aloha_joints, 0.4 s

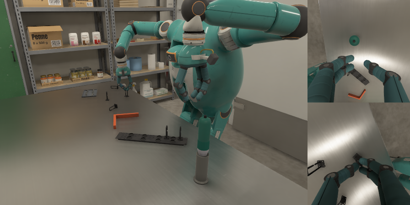R joints 46 93 -60 128 81 -72 -106, 282 -370 829, -12 -4 -99, -91 41 9, 0, tips 0 -7 144, 12 9 146, -12 7 146. L joints 69 93 -47 100 -80 97 26, 425 433 1041, 0 0 -100, 100 0 0, 22, tips 0 20 145, 12 -19 147, -12 -18 146. Torso joints 474. Base. Camera 835 908 1259, -48 -80 -36, -86 52 -2
[1.209, 1.625, -0.819, 1.737, -1.388, 1.686, 0.458, 0.17, 0.000, 0.020, 0.145, 0.012, -0.019, 0.147, -0.012, -0.018, 0.146, 0.794, 1.623, -1.040, 2.241, 1.406, -1.260, -1.848, 0.00, 0.000, -0.007, 0.144, 0.012, 0.009, 0.146, -0.012, 0.007, 0.146, 0.474, 0.000, 0.000, 0.000]

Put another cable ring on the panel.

[1.209, 1.625, -0.819, 1.738, -1.388, 1.686, 0.458, 0.17, 0.000, 0.019, 0.145, 0.012, -0.019, 0.147, -0.012, -0.019, 0.146, 0.812, 1.640, -1.023, 2.251, 1.439, -1.278, -1.854, 0.00, 0.000, -0.006, 0.144, 0.012, 0.007, 0.145, -0.012, 0.007, 0.146, 0.474, 0.000, 0.000, 0.000]
